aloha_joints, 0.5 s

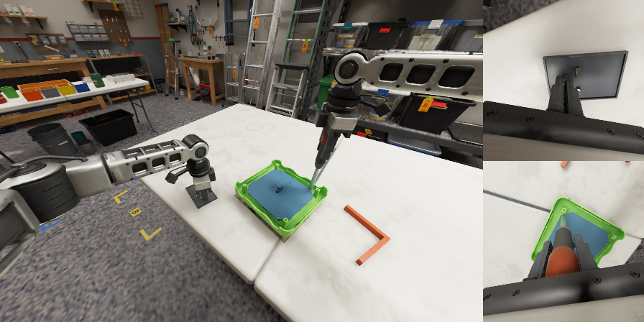R joints 116 49 -113 89 107 -88 140, 481 -282 208, -1 0 -100, -97 25 1, 35. L joints 77 19 -91 72 79 -81 -23, 515 83 15, 0 0 -100, 97 23 0, 3. Torso joints 345. Base. Head -6 38. Camera 125 -9 470, 78 -8 -62, -10 -99 0
[1.337, 0.328, -1.586, 1.249, 1.385, -1.414, -0.407, 0.03, 2.027, 0.863, -1.975, 1.554, 1.873, -1.540, 2.452, 0.31, 0.345, 0.000, 0.000, 0.000, -0.104, 0.664]

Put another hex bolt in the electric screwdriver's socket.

[1.335, 0.325, -1.588, 1.243, 1.384, -1.412, -0.408, 0.04, 2.027, 0.867, -1.976, 1.555, 1.859, -1.530, 2.449, 0.00, 0.344, 0.000, 0.000, 0.000, -0.105, 0.664]
